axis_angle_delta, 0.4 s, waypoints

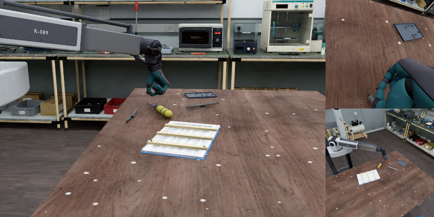R 467 636 802, -30 -20 -93, 61 72 -35, 0, tips 18 43 103, 20 54 102, 7 32 72, -8 29 65, -17 31 58. Base. Camera 647 -892 1165, -8 96 -26, 100 8 0

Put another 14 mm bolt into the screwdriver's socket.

position: -0.3 -2.1 -0.1; rotation: -0.02 0.37 -0.93 16.2; thumb: 0.0 0.3 -0.2; index: 0.0 -0.3 -0.2; middle: 0.0 0.0 0.0; ring: -0.1 0.0 -0.2; little: 0.1 0.0 0.1
